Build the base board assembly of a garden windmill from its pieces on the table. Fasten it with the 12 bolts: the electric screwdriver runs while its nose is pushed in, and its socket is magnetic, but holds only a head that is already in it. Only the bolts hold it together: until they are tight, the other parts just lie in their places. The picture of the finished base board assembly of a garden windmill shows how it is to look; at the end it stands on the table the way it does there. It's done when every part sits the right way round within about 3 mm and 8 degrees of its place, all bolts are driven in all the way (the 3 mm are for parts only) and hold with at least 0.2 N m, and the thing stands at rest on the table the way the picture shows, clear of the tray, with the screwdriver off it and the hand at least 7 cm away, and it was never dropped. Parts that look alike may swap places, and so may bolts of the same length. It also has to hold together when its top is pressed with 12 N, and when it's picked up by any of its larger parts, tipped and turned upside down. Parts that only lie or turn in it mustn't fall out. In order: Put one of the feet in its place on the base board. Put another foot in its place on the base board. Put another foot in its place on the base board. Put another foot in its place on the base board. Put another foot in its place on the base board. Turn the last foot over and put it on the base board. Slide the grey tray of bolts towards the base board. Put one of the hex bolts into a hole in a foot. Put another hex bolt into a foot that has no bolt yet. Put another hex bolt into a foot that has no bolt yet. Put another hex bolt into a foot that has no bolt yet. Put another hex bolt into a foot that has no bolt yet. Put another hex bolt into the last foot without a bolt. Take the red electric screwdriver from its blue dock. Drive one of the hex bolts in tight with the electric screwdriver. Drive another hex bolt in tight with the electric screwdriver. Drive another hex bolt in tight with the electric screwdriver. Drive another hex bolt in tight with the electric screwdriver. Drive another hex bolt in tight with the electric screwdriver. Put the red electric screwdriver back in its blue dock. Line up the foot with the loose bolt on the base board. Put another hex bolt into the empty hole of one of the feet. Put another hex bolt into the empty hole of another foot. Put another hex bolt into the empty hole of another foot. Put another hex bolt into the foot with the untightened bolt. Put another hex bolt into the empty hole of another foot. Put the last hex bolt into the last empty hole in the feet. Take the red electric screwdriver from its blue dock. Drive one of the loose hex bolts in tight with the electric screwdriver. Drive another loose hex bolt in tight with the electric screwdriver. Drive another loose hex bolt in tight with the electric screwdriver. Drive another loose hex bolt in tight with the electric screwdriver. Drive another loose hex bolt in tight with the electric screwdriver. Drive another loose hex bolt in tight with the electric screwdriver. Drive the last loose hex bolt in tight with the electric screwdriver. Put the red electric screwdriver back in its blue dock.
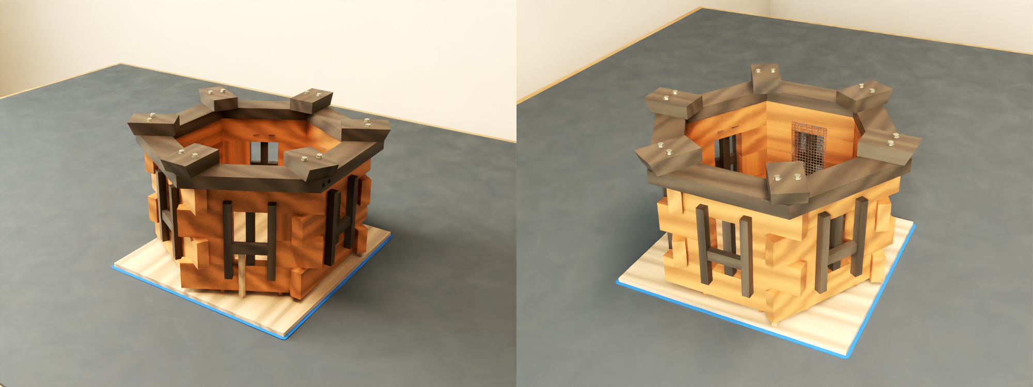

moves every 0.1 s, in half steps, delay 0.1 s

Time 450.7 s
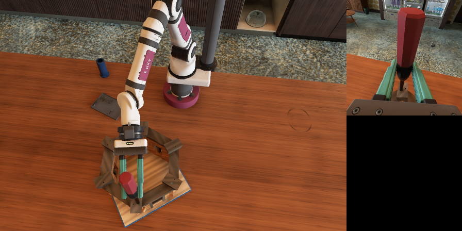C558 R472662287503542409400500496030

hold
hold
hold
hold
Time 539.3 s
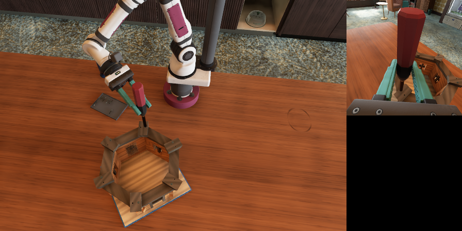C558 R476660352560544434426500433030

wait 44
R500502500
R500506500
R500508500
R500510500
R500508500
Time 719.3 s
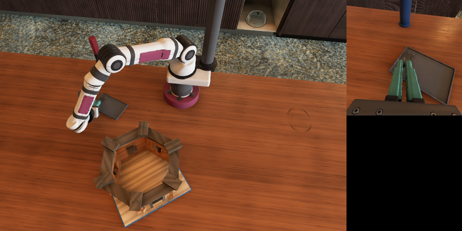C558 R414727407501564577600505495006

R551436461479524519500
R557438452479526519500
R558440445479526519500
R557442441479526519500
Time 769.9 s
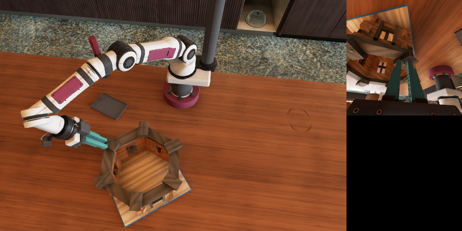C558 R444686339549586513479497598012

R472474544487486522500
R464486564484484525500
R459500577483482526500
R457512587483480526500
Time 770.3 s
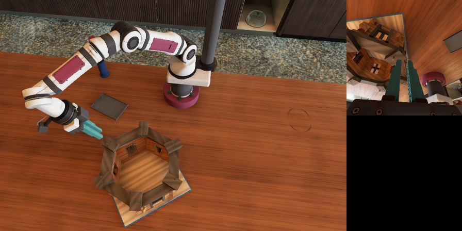C558 R439682347536593509471502596012

R459520587484480527500
R464524586483482529500
R468528582483482529500
R473530578483482529500
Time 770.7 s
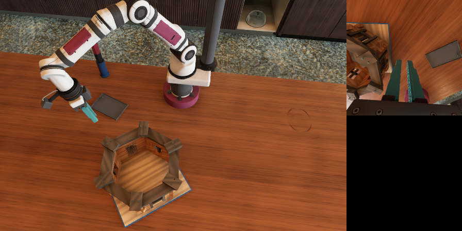C558 R430686365517599499457508590012

R476532575484484530500
R477534574484486530500
R479536570484486530500
R482538567483486532500
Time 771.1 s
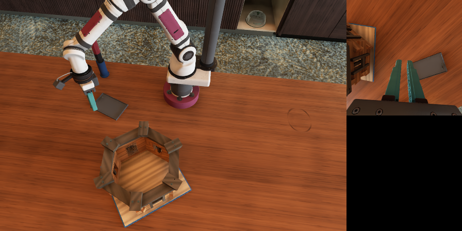C558 R425694381497599486446510583012

R485538567483488532500
R488536567484490530500
R489538566486490529500
R491538562487490528500
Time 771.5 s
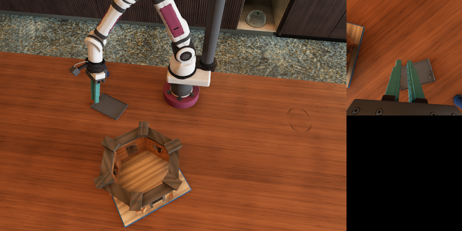C558 R421702395477593472436508577012

R494540559487490528500
R495542561487490530500
R493546565487490533500
R495548566487490533500
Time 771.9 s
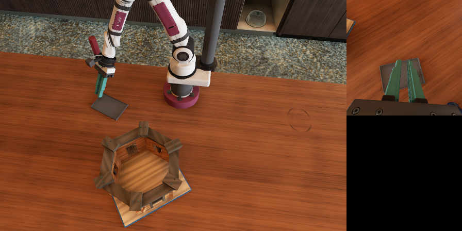C558 R419711408462583460430503571012

R498548564487490533500
R498546552485492532500
R498544540487492528500
R497538524490492522500
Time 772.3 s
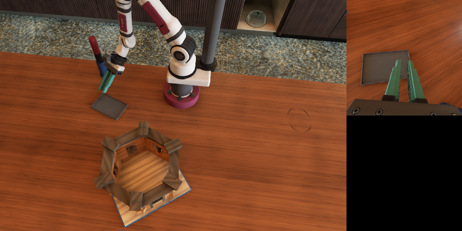C558 R418722421446566447426492566012

R495526510495494515500
R496514501498498510500
hold
R500500500500500500500
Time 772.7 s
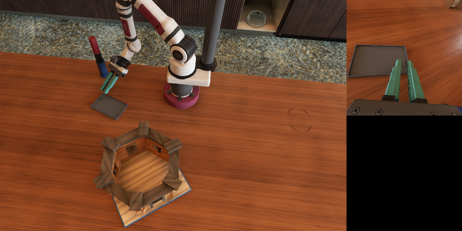C558 R417727423442558443424487564012

hold
R500500500
hold
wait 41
R495506494
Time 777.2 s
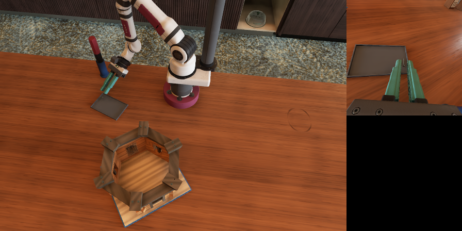C558 R417727423442558443424487564012

R488512489
R485516486
R487518488
R491518492
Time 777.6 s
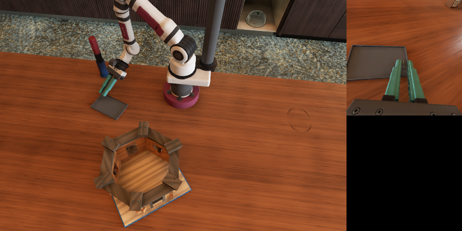C558 R415730421442558443424487564012

R495518497
R497516500
R497512500
R499508501
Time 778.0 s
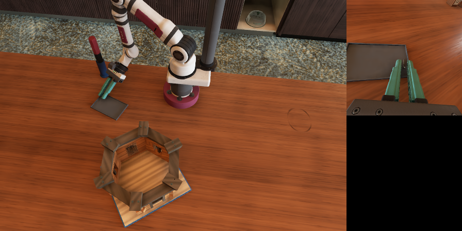C558 R414733420442558443424487564012

R500508500
hold
hold
R500502500501500499488
hold
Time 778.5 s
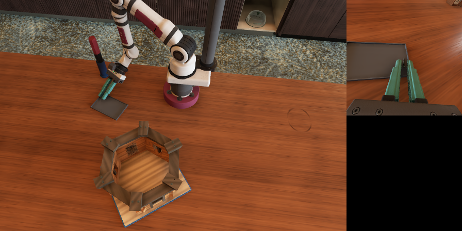C558 R414734421442558443424487564012

hold
R501504499
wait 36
R501500499
R501486499503498500500
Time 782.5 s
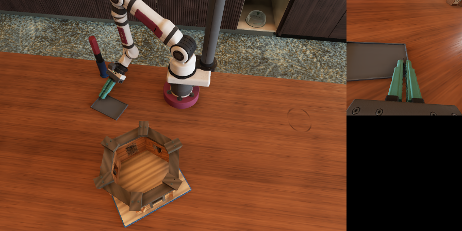C558 R414734421442558443424487564005

R502466493506494500500
R504442478514488501500
R508430461523480501500
R510426445525476502500
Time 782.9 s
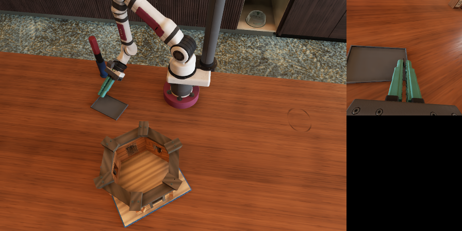C558 R414727419444561444422484560005

R512426436526474499500
R518430427526474499500
R524434425526474499500
R532440421524472500500
